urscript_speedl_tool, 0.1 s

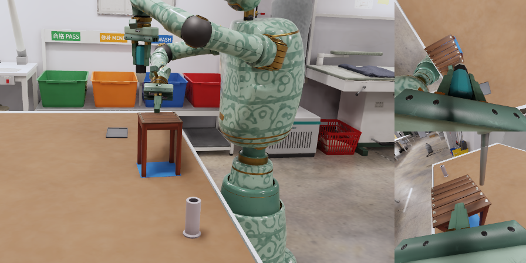R -130 374 1537, 3 49 -87, -100 0 -4, 0. L -185 199 1495, 0 100 1, -91 0 42, 34. Base. Camera 588, 1 28 96, 100 -5 0

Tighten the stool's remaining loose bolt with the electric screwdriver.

speedl(in_tool([0.000, 0.000, 0.000, 0.00, 0.00, 0.00]), a=5) # right
rq_move(255) # right
speedl(in_tool([0.002, 0.002, 0.038, 0.00, 0.00, 0.00]), a=5) # left
rq_move(255) # left
set_base([0.000, 0.000, 0.00])
